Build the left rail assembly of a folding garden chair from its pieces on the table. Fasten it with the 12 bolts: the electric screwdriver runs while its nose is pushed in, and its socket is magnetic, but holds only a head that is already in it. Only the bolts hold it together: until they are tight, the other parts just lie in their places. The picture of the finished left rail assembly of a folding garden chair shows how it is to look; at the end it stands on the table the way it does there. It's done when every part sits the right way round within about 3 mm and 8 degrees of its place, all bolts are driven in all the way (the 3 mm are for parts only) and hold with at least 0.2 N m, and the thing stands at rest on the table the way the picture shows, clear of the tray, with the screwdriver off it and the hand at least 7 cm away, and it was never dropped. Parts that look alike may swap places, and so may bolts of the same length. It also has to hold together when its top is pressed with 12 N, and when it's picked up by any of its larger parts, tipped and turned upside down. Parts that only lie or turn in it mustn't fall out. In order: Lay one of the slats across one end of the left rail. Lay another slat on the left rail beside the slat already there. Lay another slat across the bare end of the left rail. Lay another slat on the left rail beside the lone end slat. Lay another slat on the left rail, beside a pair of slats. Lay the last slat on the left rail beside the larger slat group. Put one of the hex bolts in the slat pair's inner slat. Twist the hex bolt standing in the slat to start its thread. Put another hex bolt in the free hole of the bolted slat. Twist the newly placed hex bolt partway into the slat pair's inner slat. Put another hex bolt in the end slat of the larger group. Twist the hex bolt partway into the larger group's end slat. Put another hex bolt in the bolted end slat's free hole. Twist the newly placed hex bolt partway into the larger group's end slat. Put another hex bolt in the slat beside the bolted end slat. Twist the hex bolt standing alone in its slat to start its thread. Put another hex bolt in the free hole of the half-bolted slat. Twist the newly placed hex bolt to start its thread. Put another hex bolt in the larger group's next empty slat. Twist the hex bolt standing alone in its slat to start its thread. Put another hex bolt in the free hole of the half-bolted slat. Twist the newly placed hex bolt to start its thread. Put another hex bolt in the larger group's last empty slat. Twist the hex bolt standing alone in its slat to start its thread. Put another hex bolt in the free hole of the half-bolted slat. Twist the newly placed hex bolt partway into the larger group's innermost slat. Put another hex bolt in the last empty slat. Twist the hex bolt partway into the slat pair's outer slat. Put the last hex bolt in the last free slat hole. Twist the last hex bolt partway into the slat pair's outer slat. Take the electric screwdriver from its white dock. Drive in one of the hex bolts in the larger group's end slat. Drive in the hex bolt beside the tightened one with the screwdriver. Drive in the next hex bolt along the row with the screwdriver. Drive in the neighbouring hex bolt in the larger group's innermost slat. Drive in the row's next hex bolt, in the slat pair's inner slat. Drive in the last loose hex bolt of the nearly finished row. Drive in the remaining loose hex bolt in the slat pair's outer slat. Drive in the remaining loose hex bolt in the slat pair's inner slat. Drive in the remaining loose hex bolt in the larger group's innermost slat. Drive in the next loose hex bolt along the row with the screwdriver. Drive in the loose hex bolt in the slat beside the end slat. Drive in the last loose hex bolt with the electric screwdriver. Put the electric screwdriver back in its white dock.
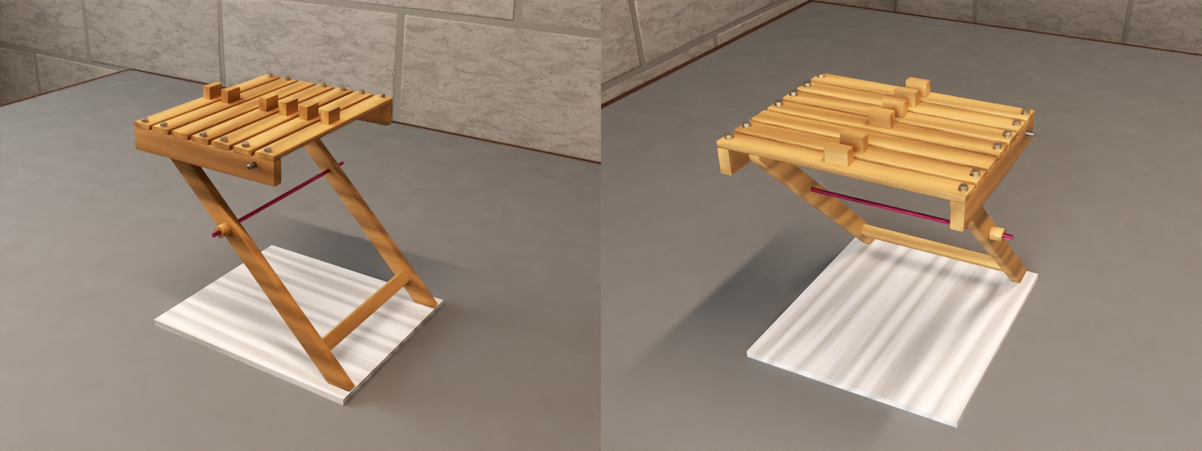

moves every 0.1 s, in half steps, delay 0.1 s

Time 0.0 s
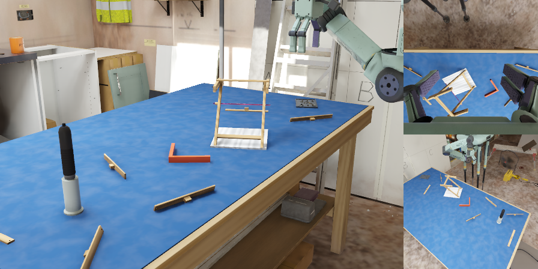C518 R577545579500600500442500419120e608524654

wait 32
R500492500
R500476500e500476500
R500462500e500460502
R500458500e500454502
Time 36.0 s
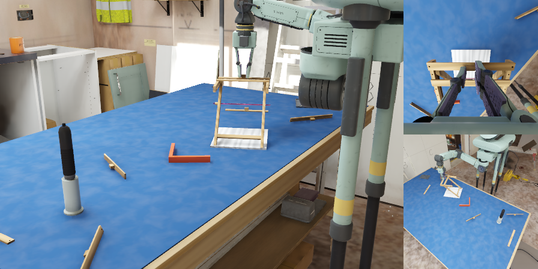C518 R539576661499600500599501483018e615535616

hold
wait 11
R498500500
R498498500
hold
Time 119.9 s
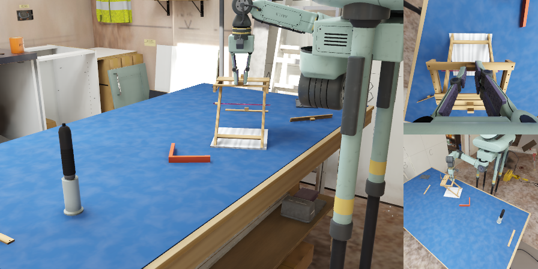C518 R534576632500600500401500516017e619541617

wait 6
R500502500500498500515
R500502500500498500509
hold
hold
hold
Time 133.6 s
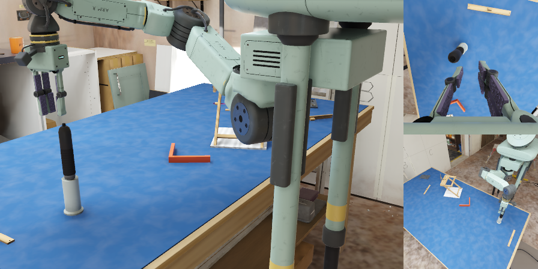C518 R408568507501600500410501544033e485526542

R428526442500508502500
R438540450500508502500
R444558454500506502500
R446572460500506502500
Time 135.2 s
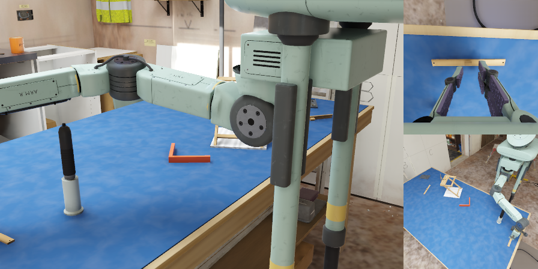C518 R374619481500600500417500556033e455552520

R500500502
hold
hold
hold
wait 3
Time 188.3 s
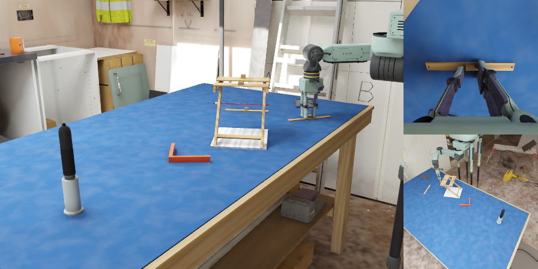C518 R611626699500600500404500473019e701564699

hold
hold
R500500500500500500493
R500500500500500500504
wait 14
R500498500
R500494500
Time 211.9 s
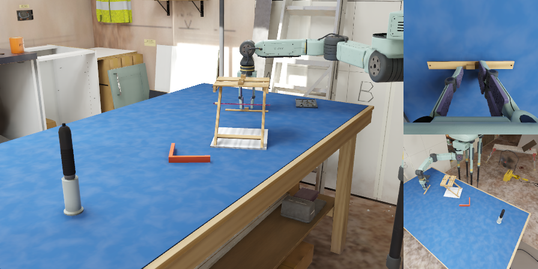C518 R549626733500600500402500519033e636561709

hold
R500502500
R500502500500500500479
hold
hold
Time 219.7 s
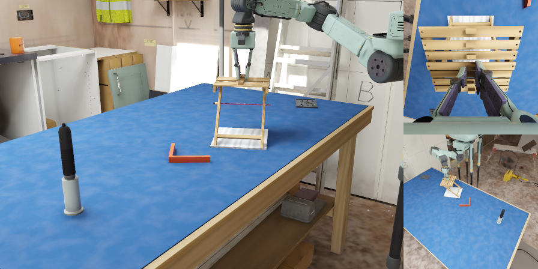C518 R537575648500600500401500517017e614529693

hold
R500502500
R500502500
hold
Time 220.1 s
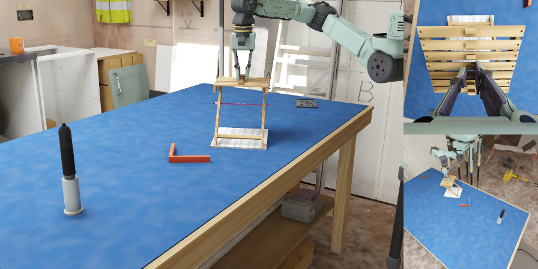C518 R537576648500600500401500517017e614529693

R500502500
R500502500
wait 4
Re498508502
hold
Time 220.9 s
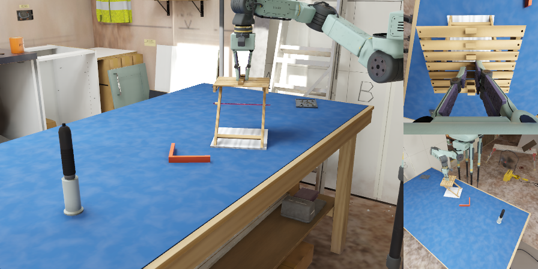C518 R537576648500600500401500517017e614530693

hold
hold
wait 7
R500502500500500500514
R500502500500500500509
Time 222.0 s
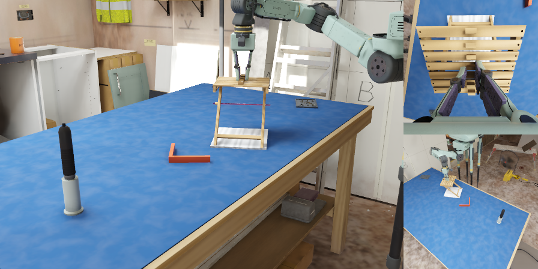C518 R537576648500600500401500517018e614530693

hold
hold
hold
R500498500
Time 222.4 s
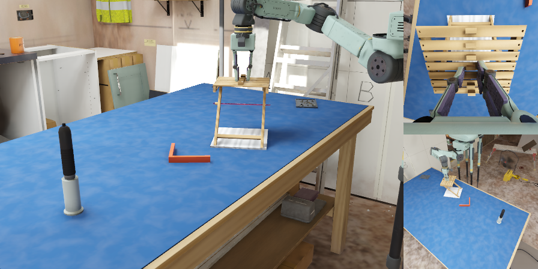C518 R537577648500600499401500517027e614530693

R500494500
R500488500
R500484500
R500482500
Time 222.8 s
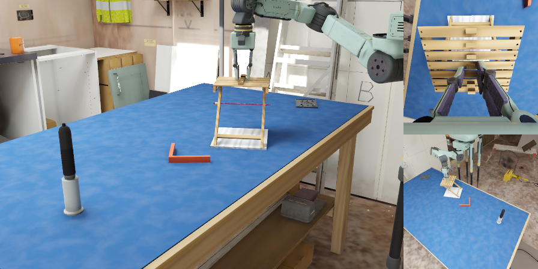C518 R537574648500600500401500517027e614529692

R500480500
R498484500
R498490500
hold
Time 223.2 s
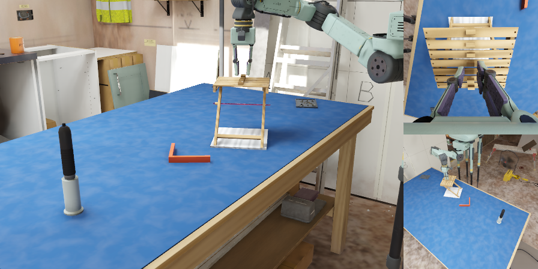C518 R536571648500600499401500517027e614528692

R500498500
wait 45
R502500504
R506498508500504500500
R516496518500508500485
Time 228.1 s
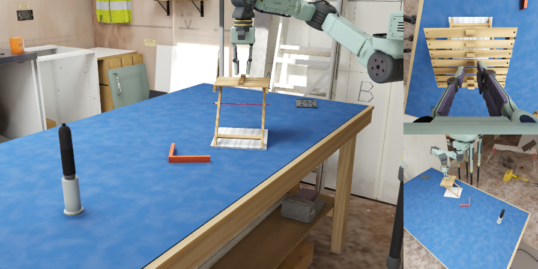C518 R536571649500600500401500517027e614528692

R530494534500514500500
R544496552500520500500
R560500568500526500500
R570504578500530498500
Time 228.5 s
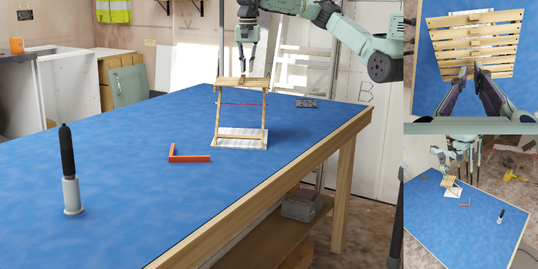C518 R544570657499600500404499529012e626527697

R568504582500532498500
R566506584500532498500
R564508582500532498500
R564512578500532500500
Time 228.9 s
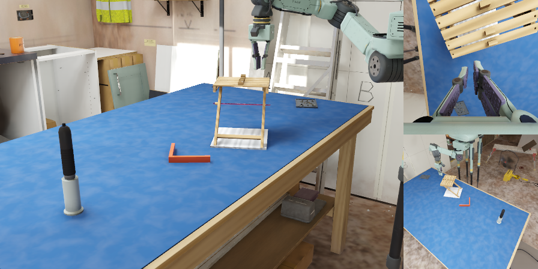C518 R558571674500600500413500550012e645529703

R564520576500532500500
R562528574500532498500
R556532576500530498500
R558534578502532498500
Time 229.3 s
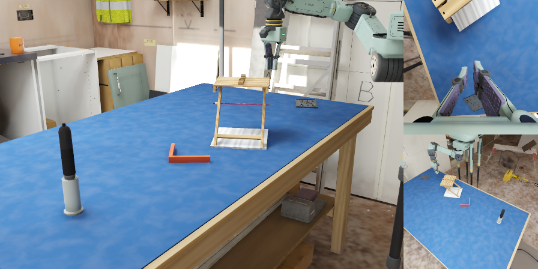C518 R570575688499600499425500567012e658531705

R560534576502532498500
R562532572500530500500
R562532574500530500500
R562534572500530500500
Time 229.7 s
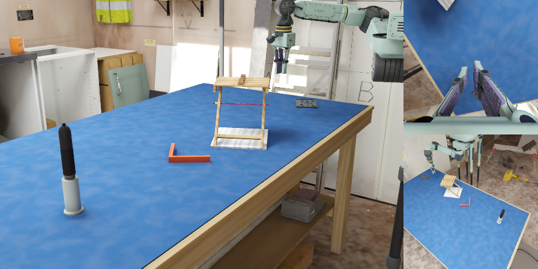C518 R585583706500600499445500584012e676536704

R560534574502530498500
R564534576502530498500
R566532578500530500500
R566532576500530500500
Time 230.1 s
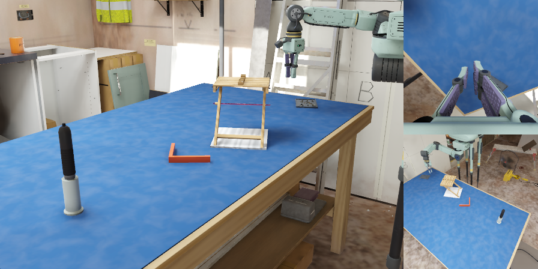C518 R596589720500600500462500593012e684539703

R566536580502532500500
R566538578502532500500
R564536574500532500500
R564534572500530500500
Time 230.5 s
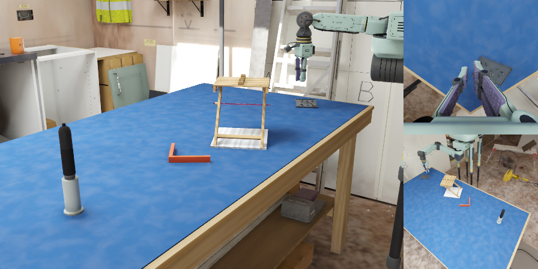C518 R610597736500600500484500599012e693544701

R560534572502530498500
R556532566502528498500
R548526556502524500500
R540522544502520500500
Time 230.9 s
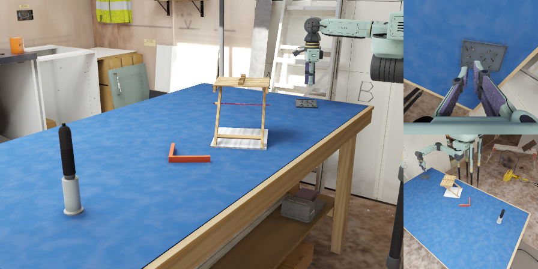C518 R623604751500600499506501600012e697547700

R526514530502514500500
R514508518500508500500
R506502508
hold
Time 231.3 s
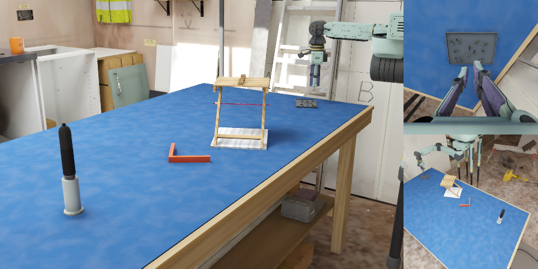C518 R630607758500600499518501598012e698549699

hold
hold
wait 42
R500500500500502500500
R498502496500508500500
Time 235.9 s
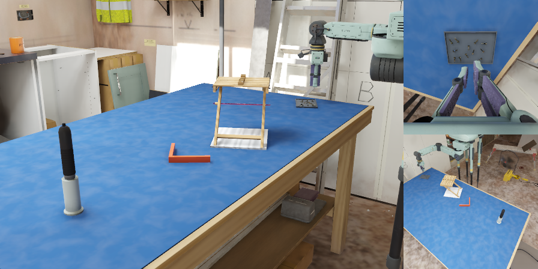C518 R630607758500600500518500598012e698549699

R496506492500518500500
R492512488500534500500
R488518482500546500500
R486522478500558500500
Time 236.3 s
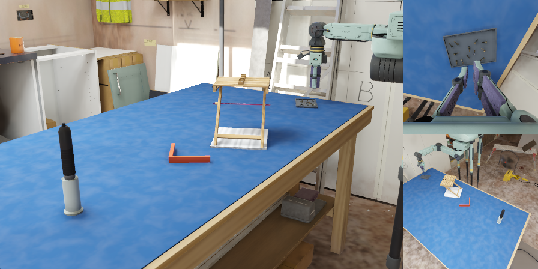C518 R628610756500600500539500592012e698549699

R486526476500566500500
R484528476500572500500
R482530474500572500500
R482530474500570500500
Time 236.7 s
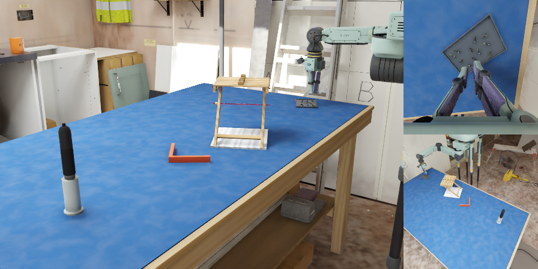C518 R625615751500600500575500567012e699549699

R484530474500570500500
R486526478500562500500
R490524482500552500500
R492516488500536500500
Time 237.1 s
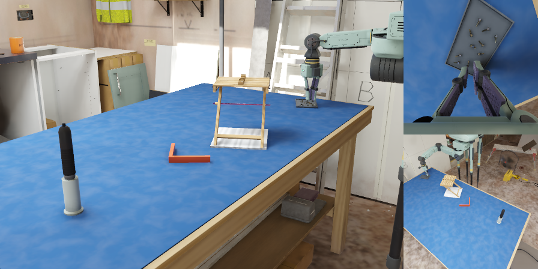C518 R622621746501600500598499521012e698550699

R496510492500524500500
R498504496
hold
hold
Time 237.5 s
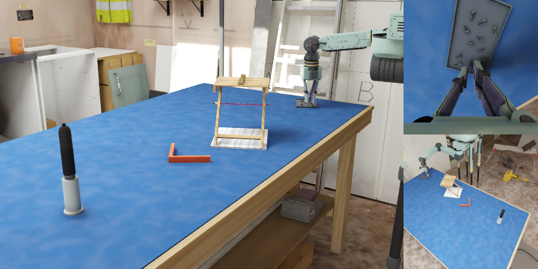C518 R621623745501600500599499511012e698550699

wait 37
R500504504500504500500
R498508508498506502500
R496510512498508502500
R496512514500510500500
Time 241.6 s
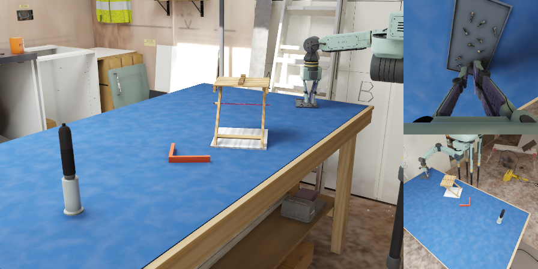C518 R621624746500600499600500507012e697551700

R498514512500508500500
R500516506
R500512502
R500508500
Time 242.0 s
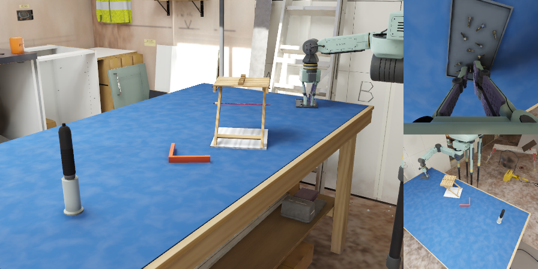C518 R621627748500600499600500503012e696553701

R500504500
R500504500
hold
R500502500
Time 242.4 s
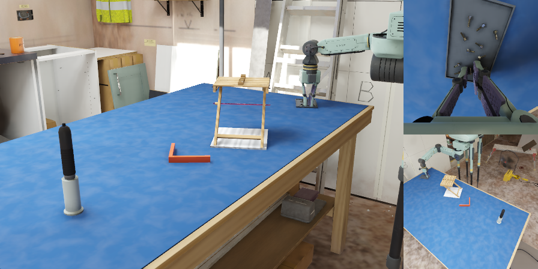C518 R621627748500600499600500503012e696553701

hold
R500504500
hold
R500502500
hold
hold
hold
R500502500500500500489
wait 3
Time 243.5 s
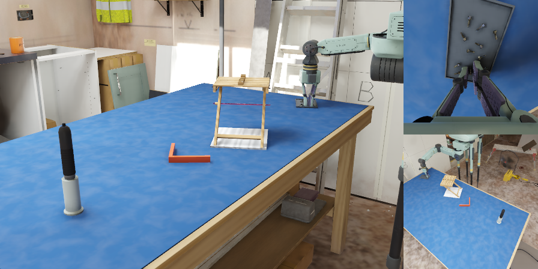C518 R621628748500600499600500503007e696553701

hold
hold
hold
R500502500
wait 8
Re488454498
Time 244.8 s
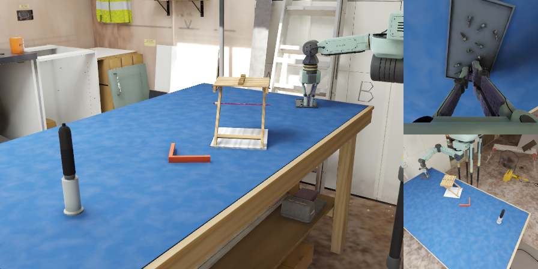C518 R621628748500600499600500503006e696553701

hold
hold
hold
hold
hold
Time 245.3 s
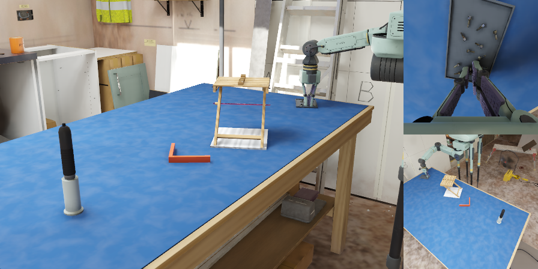C518 R621628748500600499600500504006e695547700

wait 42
R500500500
R498494500
R498484498
R492474492500498500500
R484468482500492500500
R472462468500486500500
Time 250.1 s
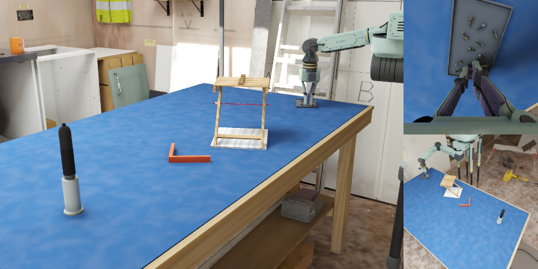C518 R620625747500600499600500504006e695545700

R456456456500482500500
R442454446498478500500
R434456438498474498500
R428458434500472500500
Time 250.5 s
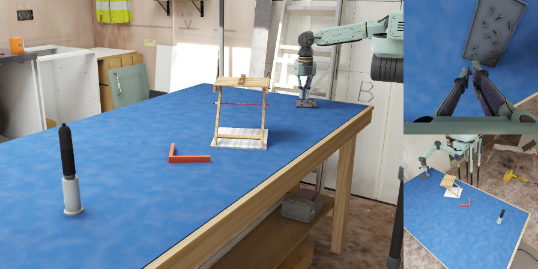C518 R610614737500600499598500519006e690539701

R428458436500472500500
R432456436498474500500
R436454434498474500500
R438452436500474500500e460506514
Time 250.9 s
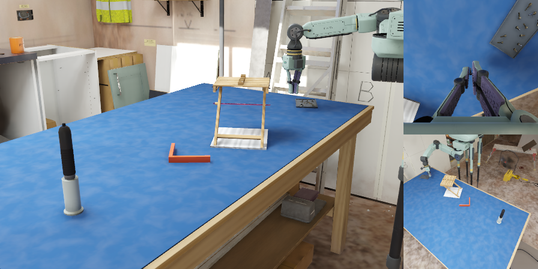C518 R595605723501600499592500538006e680534702

R434450436500472500500
R430450440498472500500e442500512
R430450442498472500500
R434450440500472500500
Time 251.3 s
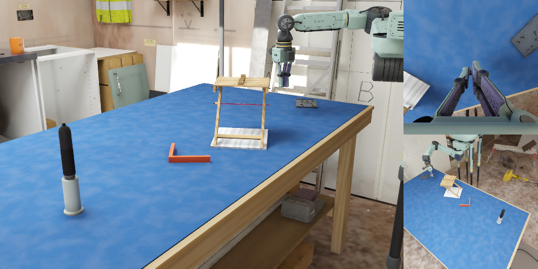C518 R581595710501600499583500556006e668534705

R436452440500474502500
R434450436500474502500
R434448434500474500500
R436448434500472500500
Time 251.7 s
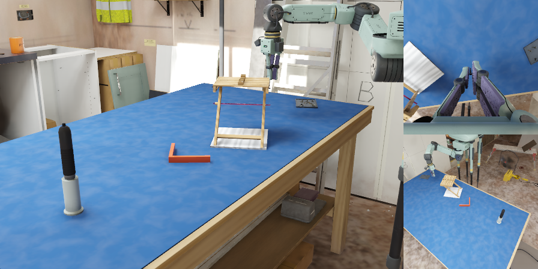C518 R567584697501600500570500571006e654529704

R436452434500472500500
R436456432500472500500
R432464428500472502500
R432474426500472502500
